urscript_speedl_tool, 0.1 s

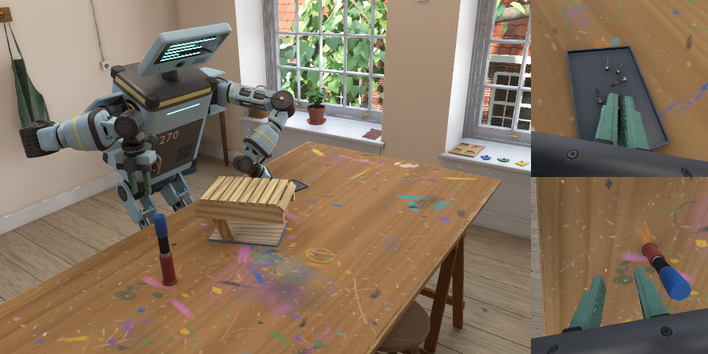R -408 589 1290, 0 100 0, 97 0 -25, 35. L 28 850 1821, 77 61 17, 21 0 -98, 6. Base. Camera 868, -2 40 92, 100 6 0

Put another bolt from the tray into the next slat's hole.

speedl(in_tool([0.000, 0.000, 0.000, 0.00, 0.00, 0.00]), a=5) # right
rq_move(174) # right
speedl(in_tool([0.046, 0.008, -0.049, 0.00, -0.16, 0.01]), a=5) # left
rq_move(255) # left
set_base([0.000, 0.000, 0.00])
